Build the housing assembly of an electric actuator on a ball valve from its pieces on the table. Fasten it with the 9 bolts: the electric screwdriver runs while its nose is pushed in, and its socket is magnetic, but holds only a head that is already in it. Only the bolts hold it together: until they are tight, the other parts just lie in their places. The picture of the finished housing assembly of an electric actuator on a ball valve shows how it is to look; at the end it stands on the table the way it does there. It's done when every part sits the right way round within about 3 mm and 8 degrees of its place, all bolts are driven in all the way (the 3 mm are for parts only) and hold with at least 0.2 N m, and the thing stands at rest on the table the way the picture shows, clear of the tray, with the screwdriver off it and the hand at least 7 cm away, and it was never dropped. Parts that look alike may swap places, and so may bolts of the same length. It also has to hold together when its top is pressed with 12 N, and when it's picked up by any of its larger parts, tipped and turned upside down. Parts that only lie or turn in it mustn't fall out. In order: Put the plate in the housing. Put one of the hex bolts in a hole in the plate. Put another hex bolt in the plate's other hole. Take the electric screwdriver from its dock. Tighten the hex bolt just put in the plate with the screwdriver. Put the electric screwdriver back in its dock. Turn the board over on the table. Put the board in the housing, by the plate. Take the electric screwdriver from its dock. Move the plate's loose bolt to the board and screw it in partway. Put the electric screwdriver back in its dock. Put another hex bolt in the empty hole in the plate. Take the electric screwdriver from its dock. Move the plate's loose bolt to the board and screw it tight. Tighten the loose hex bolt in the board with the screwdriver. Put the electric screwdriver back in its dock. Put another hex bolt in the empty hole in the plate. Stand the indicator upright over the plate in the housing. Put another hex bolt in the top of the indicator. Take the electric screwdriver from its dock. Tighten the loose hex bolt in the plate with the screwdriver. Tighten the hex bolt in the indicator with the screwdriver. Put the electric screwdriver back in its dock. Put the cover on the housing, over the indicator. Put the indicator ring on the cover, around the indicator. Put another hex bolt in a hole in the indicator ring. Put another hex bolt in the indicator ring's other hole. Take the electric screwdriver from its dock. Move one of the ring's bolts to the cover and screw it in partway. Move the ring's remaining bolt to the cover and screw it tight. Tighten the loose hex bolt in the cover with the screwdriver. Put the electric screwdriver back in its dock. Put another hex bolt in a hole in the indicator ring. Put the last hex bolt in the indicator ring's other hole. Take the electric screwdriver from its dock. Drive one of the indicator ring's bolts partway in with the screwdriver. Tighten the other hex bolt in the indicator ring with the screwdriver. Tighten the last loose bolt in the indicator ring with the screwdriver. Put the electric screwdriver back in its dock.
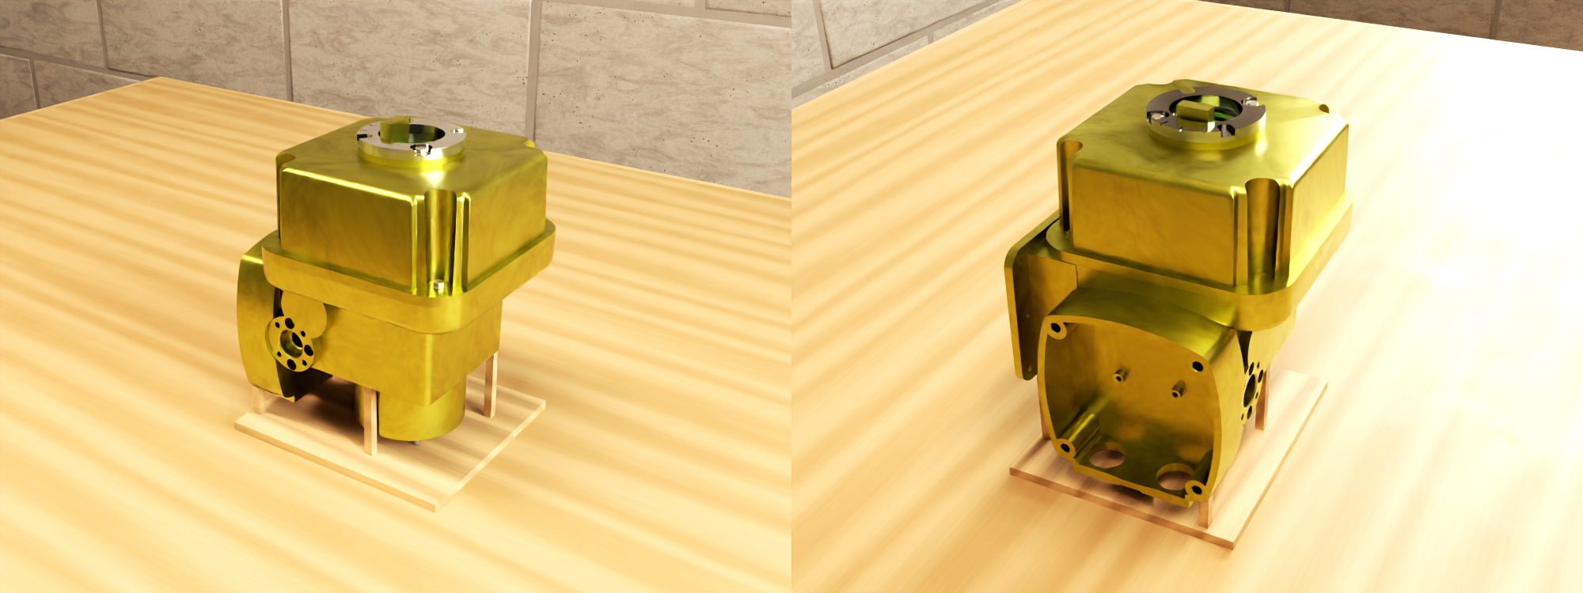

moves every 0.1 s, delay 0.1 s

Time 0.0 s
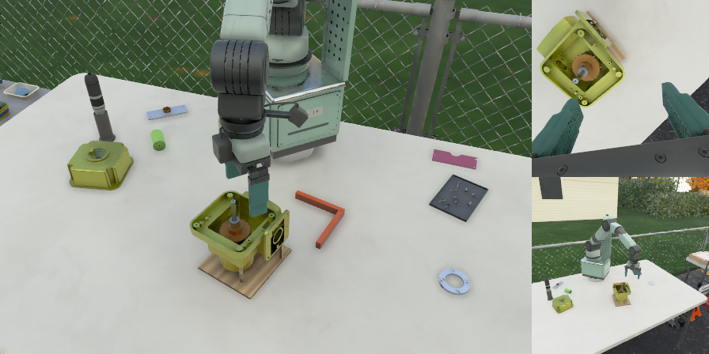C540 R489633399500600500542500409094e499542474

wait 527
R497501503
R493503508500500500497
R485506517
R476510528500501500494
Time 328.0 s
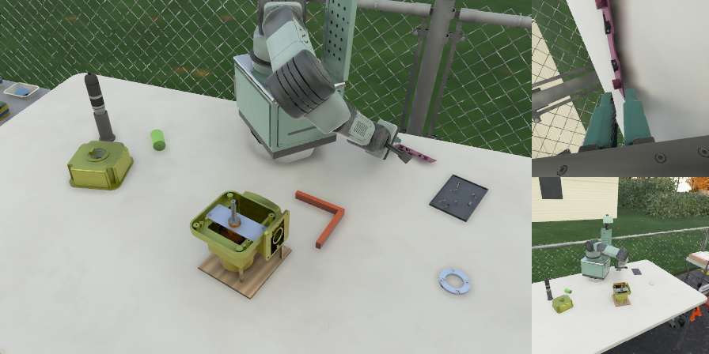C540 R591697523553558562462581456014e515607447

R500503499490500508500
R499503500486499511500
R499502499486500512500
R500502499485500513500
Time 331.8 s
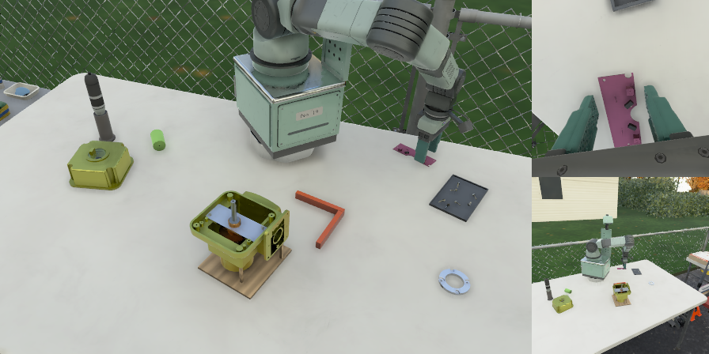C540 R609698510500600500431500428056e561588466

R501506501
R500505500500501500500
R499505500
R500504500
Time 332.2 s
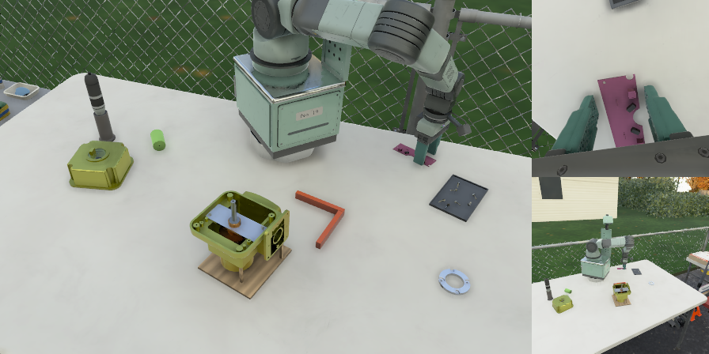C540 R609700510500600500429500429056e563590467

R500503500
R500503500
R500503500
R501503500
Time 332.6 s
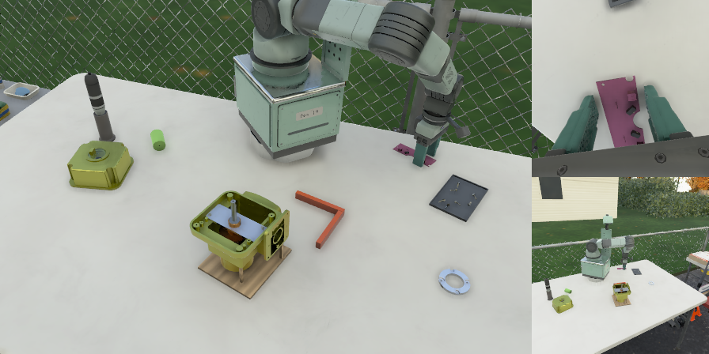C540 R609702510500600500429500429056e563591467

R500500500
hold
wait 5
R501500500500500500495
hold
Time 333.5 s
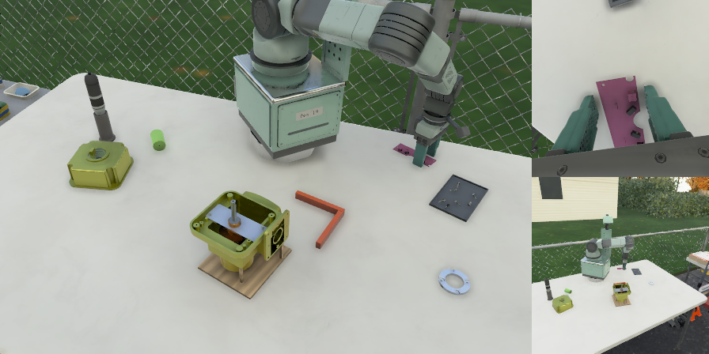C540 R609702510500600500429500429056e563591467

hold
R500500500500500500495
hold
R500500500500500500495
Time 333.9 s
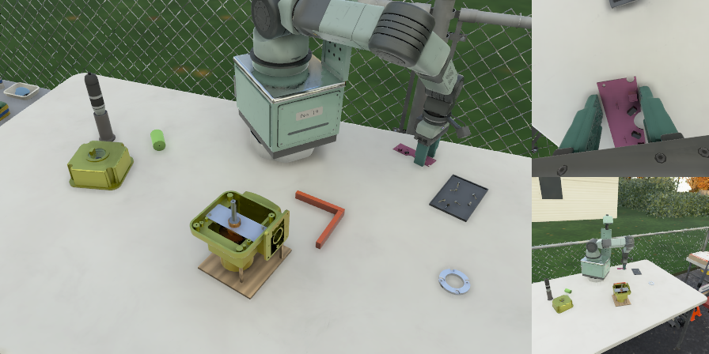C540 R609702510500600500429500429046e563591467

hold
R500500500500500500495
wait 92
R500499500
R500493500
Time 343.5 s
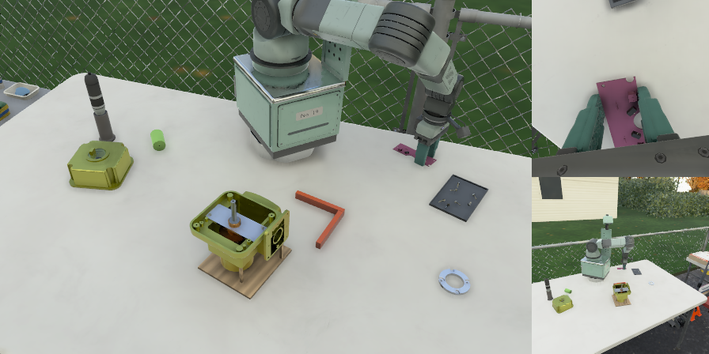C540 R609702510500600500429500429041e563591467

R500485499500501500500
R497475496500506500500
R492466493500511500500
R490460491500515500500
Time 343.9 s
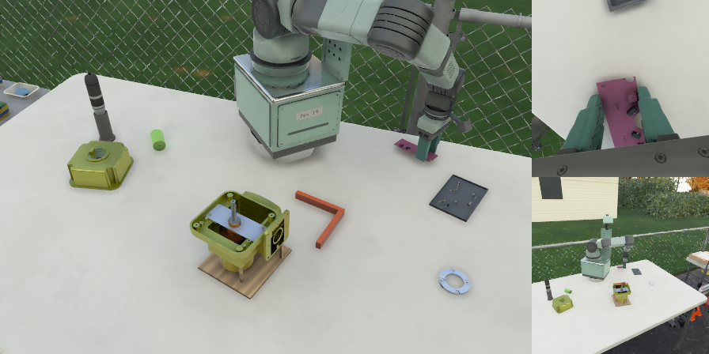C540 R609696510500600500427500432041e561587467

R489457491500518501500
R488456492500519501500
R487455492500519501500e472466500
R486455491500520500500
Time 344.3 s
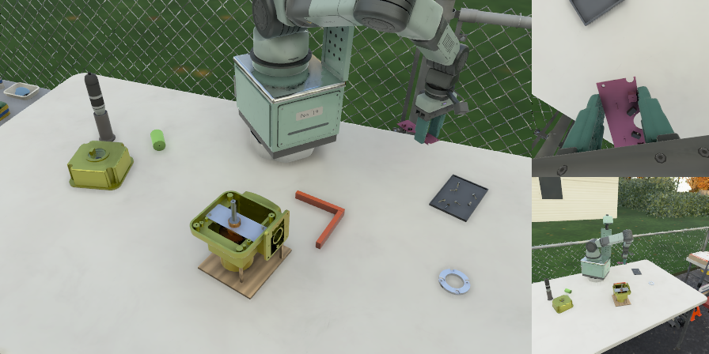C540 R604678506500600500412500452041e552572466

R486457491500519500500
R486459489500520500500
R484464485501520501500
R482470481501519501500e466479503
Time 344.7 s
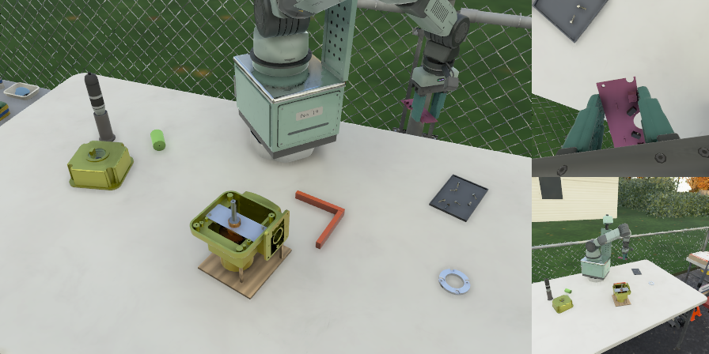C540 R598660502500600500402500479041e538557468

R480475477500519501500
R479483472500519500500
R477489468500519500500
R475495465500519500500e466493500
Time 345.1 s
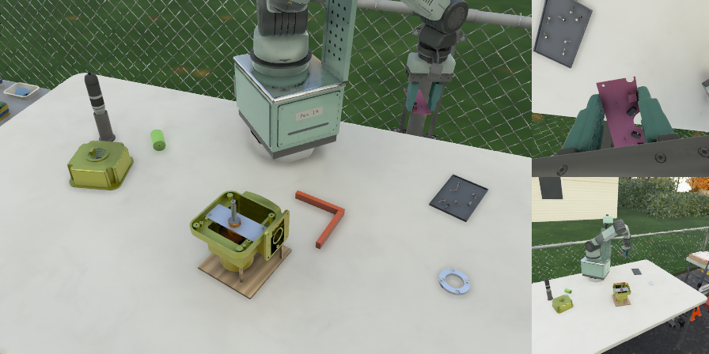C540 R590649493500600500400500507041e524548470

R472498462500520501500
R472500462500520501500
R472501461499520500500
R472501461499519500500e471499501
